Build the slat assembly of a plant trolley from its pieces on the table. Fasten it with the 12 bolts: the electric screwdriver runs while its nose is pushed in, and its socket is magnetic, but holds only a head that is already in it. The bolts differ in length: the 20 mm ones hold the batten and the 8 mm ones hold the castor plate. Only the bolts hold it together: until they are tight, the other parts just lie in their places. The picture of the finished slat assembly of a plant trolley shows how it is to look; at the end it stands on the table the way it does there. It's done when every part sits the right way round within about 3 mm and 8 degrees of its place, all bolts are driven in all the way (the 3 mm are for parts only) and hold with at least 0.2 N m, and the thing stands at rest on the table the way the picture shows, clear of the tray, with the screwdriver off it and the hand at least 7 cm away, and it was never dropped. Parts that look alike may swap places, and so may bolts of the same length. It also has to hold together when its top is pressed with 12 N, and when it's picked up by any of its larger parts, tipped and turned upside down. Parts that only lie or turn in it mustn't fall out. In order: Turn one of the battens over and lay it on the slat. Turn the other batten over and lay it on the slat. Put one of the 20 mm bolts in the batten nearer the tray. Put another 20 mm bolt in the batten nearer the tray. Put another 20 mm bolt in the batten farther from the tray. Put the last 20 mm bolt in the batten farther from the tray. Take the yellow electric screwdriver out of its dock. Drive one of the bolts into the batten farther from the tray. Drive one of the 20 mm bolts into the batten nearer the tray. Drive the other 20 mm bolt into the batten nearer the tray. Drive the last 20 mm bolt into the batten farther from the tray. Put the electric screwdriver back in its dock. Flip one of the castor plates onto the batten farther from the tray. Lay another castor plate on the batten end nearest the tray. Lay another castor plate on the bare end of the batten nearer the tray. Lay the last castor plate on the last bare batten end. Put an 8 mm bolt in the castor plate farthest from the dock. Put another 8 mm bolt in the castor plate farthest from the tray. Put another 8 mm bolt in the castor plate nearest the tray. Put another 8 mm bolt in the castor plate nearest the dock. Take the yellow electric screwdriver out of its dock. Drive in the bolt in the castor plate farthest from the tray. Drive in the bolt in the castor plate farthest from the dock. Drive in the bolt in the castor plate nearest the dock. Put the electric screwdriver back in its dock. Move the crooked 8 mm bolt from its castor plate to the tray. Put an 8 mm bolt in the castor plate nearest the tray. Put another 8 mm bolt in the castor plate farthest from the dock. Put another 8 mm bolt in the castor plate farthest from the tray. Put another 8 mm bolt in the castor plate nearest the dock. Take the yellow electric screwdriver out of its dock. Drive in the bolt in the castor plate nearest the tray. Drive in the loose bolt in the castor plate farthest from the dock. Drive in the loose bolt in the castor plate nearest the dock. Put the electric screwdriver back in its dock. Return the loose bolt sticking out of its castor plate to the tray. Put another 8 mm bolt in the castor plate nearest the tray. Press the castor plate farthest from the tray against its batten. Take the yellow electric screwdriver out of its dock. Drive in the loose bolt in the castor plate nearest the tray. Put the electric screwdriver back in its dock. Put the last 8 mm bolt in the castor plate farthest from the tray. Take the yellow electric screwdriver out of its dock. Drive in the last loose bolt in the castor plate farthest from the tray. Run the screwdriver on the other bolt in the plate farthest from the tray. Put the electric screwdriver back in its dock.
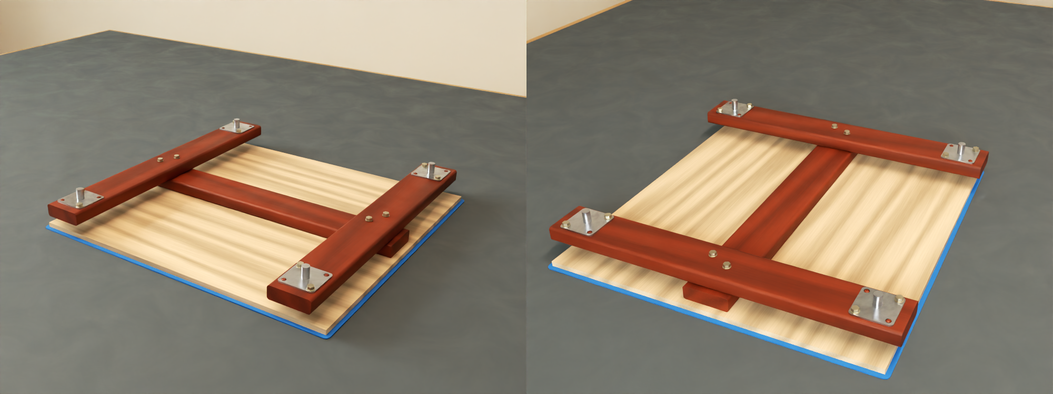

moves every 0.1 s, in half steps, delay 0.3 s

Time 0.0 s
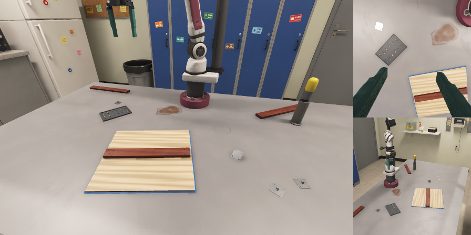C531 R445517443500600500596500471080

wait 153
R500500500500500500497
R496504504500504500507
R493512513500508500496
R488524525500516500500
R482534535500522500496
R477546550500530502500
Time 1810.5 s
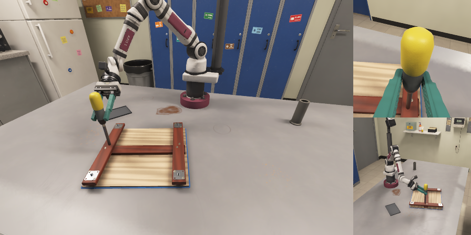C531 R435571364497550413400501504029

hold
hold
R500502500
R502500500
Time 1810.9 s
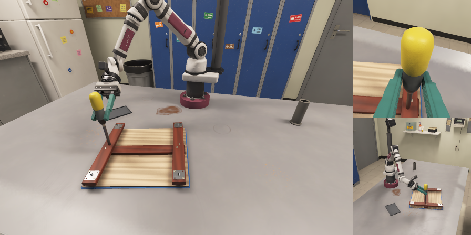C531 R435571364497550413400501504029

R502496500
R502488502
R501478510
R500470524
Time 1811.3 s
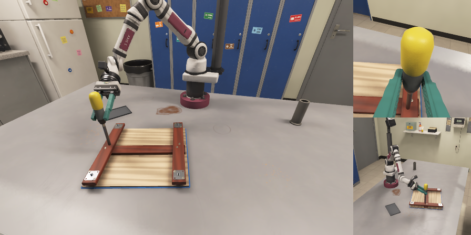C531 R435570364497550413400501504029

R499472538
R498474556
R503480568
R509492574500498500500
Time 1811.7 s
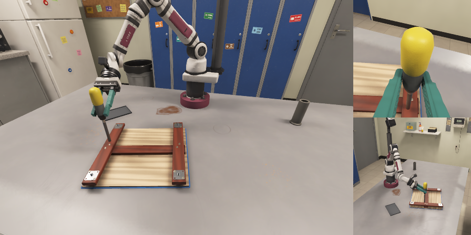C531 R436566367497550414400501504029

R511502567
R508508554
R503508538500500500500
R499508520
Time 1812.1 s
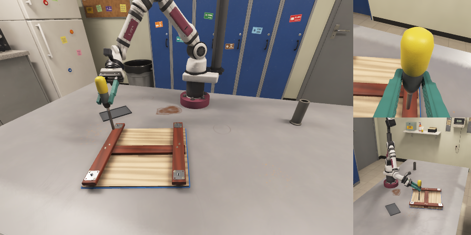C531 R437563382497550413400501503029

R501508508
R500506504
hold
hold
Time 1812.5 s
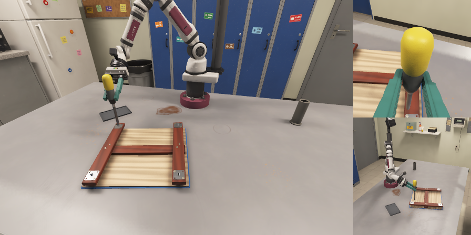C531 R437564389497550413400501503029

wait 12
R500502502
R498508506
R501514508
R501516508
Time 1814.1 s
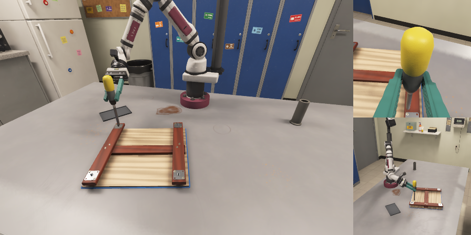C531 R437565389497550413400501503029

R500516506
R502512506
R502510504
R500506500
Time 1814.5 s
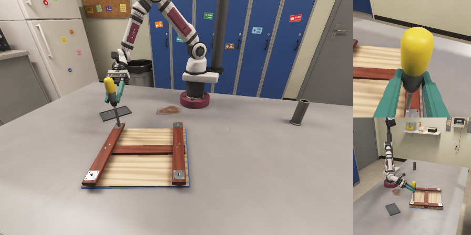C531 R437568391497550413400501503029

R498508500
R500510500
hold
R502508500
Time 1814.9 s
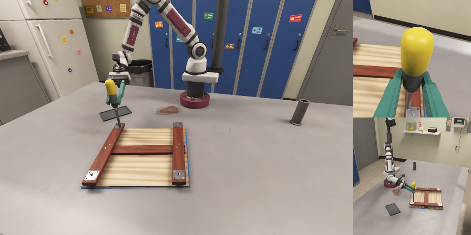C531 R438570391497550413400501503029

hold
R500508498
hold
hold
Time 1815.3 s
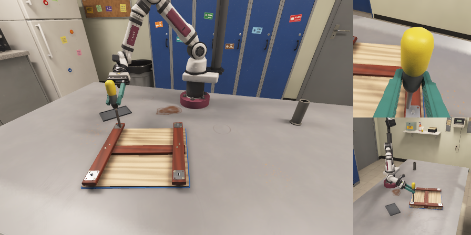C531 R438570391497550413400501503029

R500504500
hold
hold
hold
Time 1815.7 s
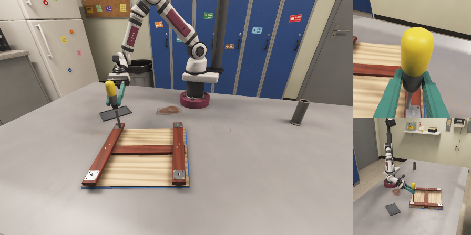C531 R437571391498550413400501503029

hold
hold
hold
hold
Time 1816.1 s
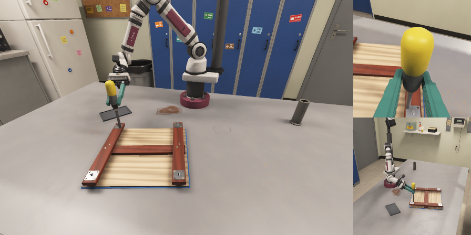C531 R437571391498550413400501503029

hold
hold
hold
hold
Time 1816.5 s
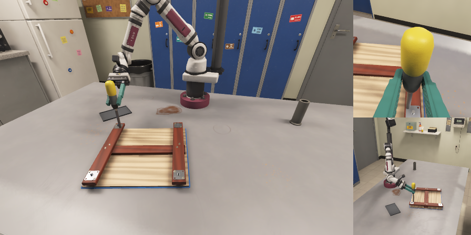C531 R437571391498550413400501503029

hold
hold
hold
hold
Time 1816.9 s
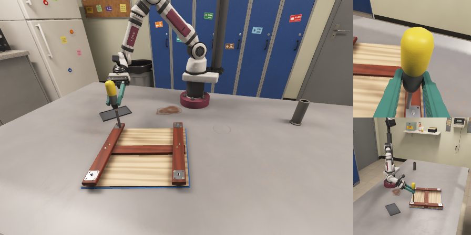C531 R437571391498550413400501503029

hold
hold
hold
hold
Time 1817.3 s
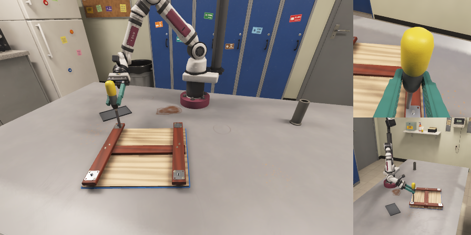C531 R437571391498550413400501503029

hold
R502504500
R502502500
R502498500
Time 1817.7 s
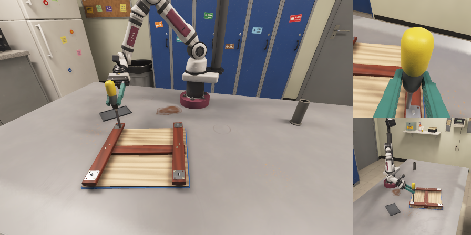C531 R437571391498550413400501503029

R502494500
R502490500
R502482500
R496476504
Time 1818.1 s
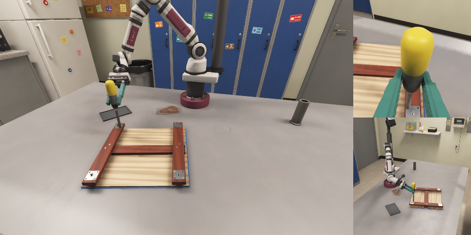C531 R438570391497549413400501503029

R489478511
R481486519
R474494526
R476504524
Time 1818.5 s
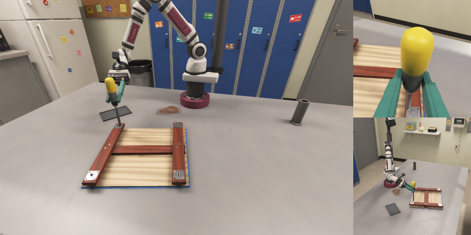C531 R437566392497550413400501503029

R481512517
R491516511
R496516504
R498514500
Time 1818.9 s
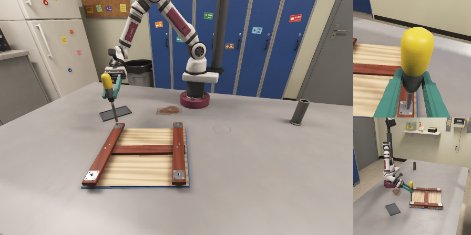C531 R433566397498550413400501503029

R500510500
R500506502
R502506502
R502506502
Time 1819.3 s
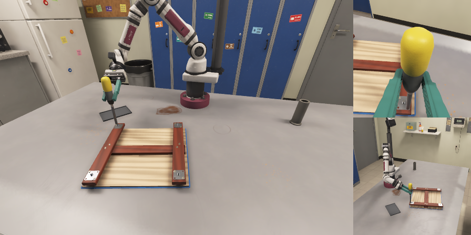C531 R431569398497550413400501503029

R502508500
hold
R502506500
R500506500
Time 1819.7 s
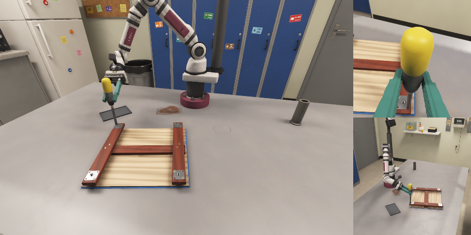C531 R432570398497549413400500503029

hold
R502506498
hold
R502506500
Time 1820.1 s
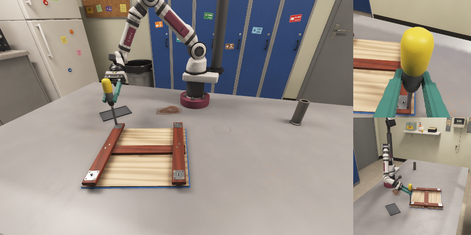C531 R431570398497549413400501503029

hold
hold
hold
hold
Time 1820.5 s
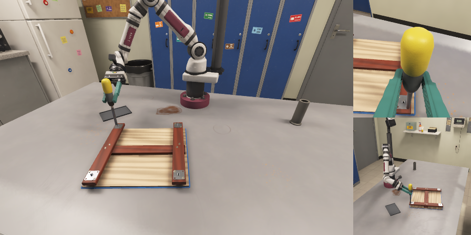C531 R431571398497549413400500503029

hold
hold
hold
hold
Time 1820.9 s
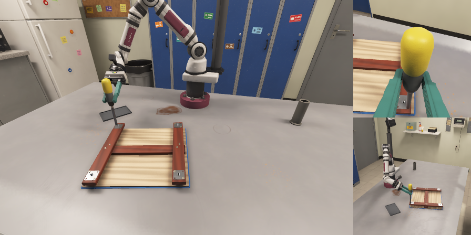C531 R431571398497549413400500503029

hold
hold
hold
hold
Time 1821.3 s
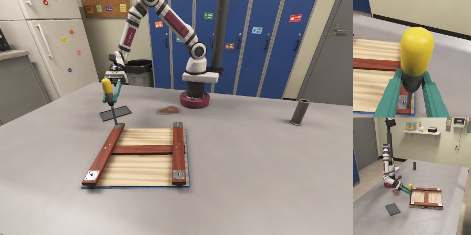C531 R431571398497549413400500503029

hold
hold
hold
hold
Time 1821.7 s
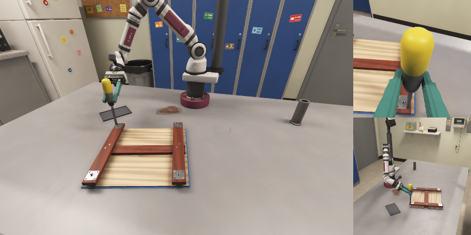C531 R431571398497549413400500503029

hold
hold
hold
hold
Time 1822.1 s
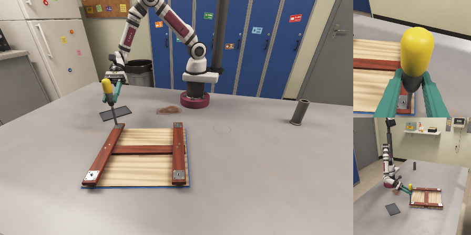C531 R431571398497549413400500503029

hold
hold
hold
hold
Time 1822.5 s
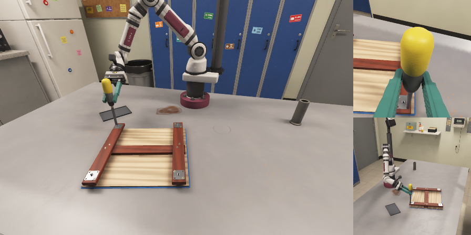C531 R431571398497549413400500503029

hold
hold
hold
hold
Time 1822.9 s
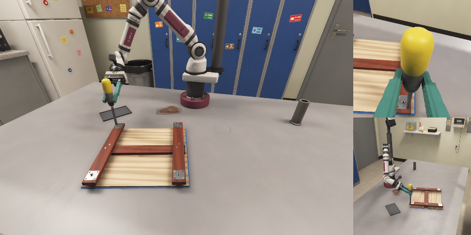C531 R431571398497549413400500503029

hold
hold
hold
hold
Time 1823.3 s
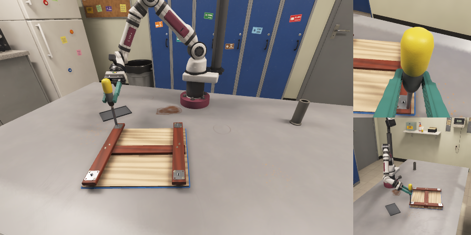C531 R431571398497549413400500503029

hold
hold
hold
hold
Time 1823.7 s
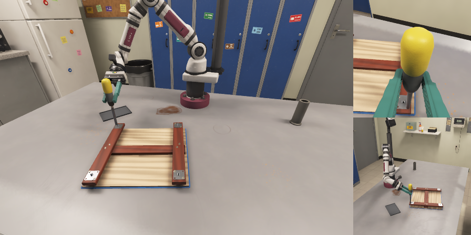C531 R431571398497549413400500503029

hold
hold
hold
hold
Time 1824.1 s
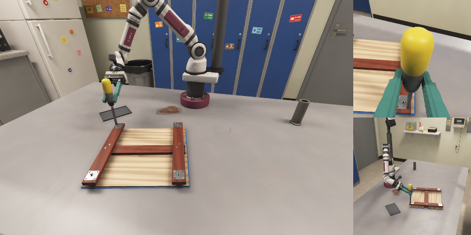C531 R431571398497549413400500503029

hold
hold
hold
hold
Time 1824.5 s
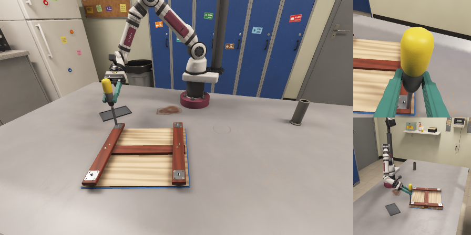C531 R431571398497549413400500503029

hold
hold
hold
hold
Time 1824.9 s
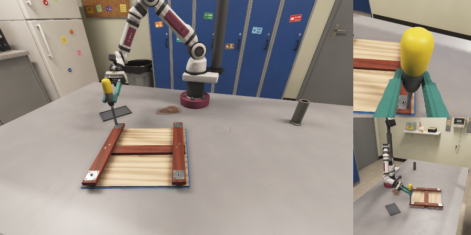C531 R431571398497549413400500503029

hold
hold
hold
hold
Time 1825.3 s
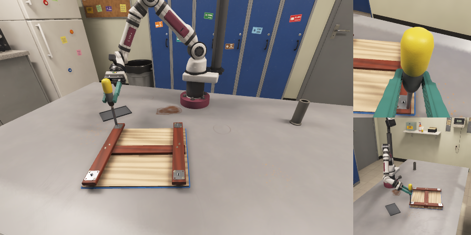C531 R431571398497549413400500503029

hold
hold
hold
hold
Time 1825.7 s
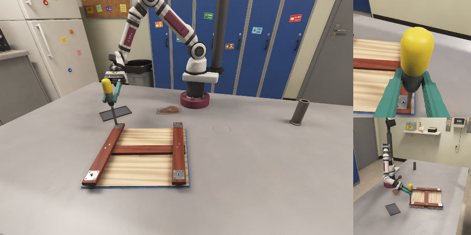C531 R431571398497549413400500503029

hold
hold
hold
R500502500
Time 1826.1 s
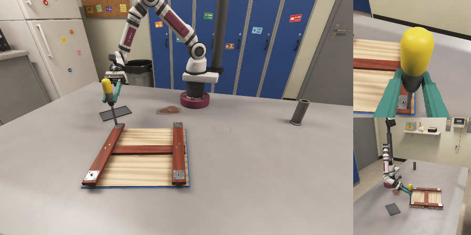C531 R431571398497549413400500503029

R500500500
R500496500
R502490500
R506484498500498500500
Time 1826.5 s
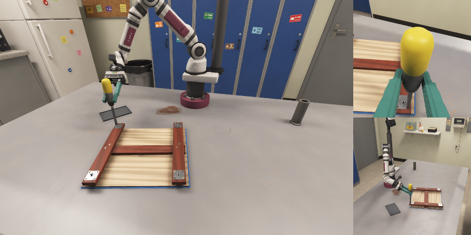C531 R431570398497549413400501503029

R514474493500496500500
R525472488500492500500
R543472479500488500500
R560476470498484498500
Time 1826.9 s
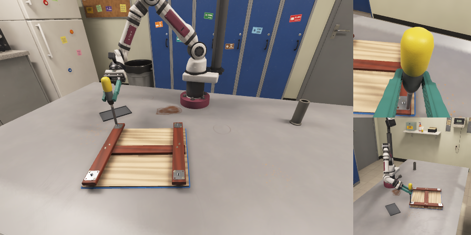C531 R432568398498550413400501503029

R574480463498478498500
R583482458498474498500
R593488454500472500500
R599490451500472500500
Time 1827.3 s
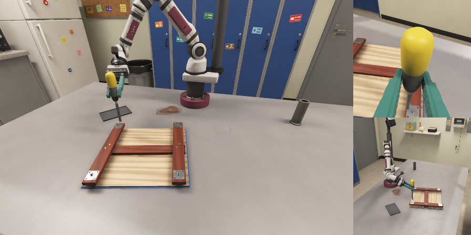C531 R440563393504550413400500495029

R601492451498472498500
R601494453498470498500
R601496453498470498500
R601500455500472498500
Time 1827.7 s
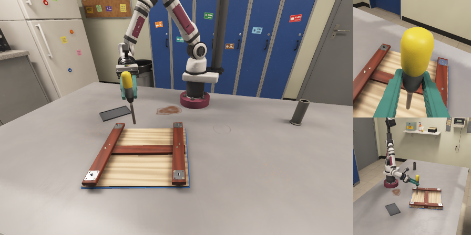C531 R460560383520550416403500477029

R599506459500472498500
R592510464498472500500
R580514468498476500500
R566516475500480498500
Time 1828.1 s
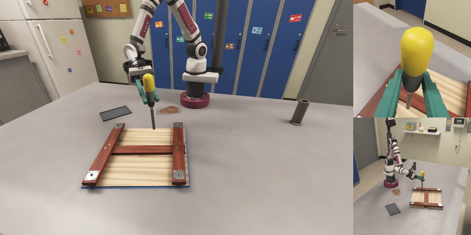C531 R484560372540550423411501455029

R551516482500486498500
R535514488500490500500
R522512493
R510508495
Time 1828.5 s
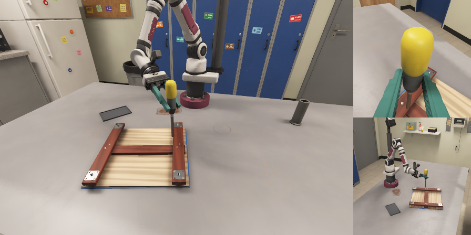C531 R500563365552550430419501441029

hold
hold
hold
hold
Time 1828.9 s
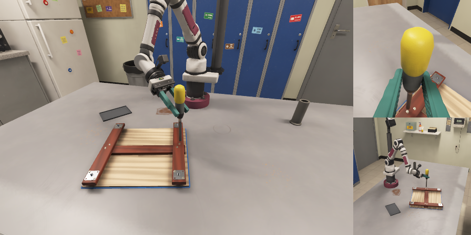C531 R504566364554550432421501438029

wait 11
R498502500
R498506502
R496510506
R497514510
R499514508
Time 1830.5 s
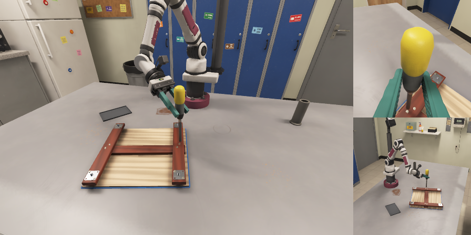C531 R503566364554550432421501438029

R498512502
R500510500
R502508500
R502510500
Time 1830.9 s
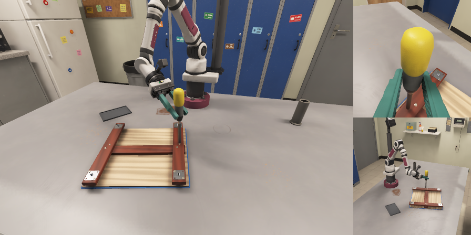C531 R503569365554550432421501438029

R500510500
hold
hold
R502506500
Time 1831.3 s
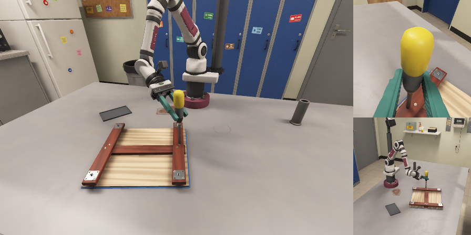C531 R503570365554549431421501439029

hold
R500506500
hold
hold
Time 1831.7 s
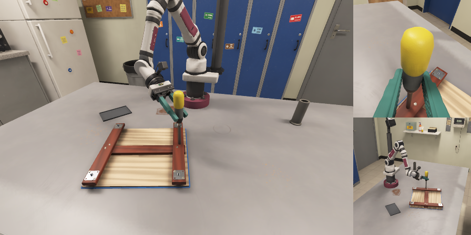C531 R503571365554549432421501438029

hold
hold
hold
hold
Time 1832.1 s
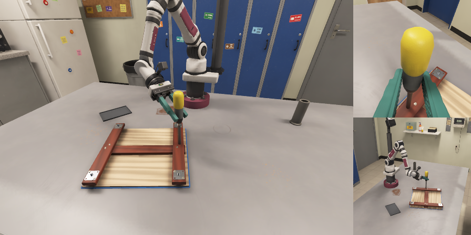C531 R503571365554549432421501438029

hold
hold
hold
hold
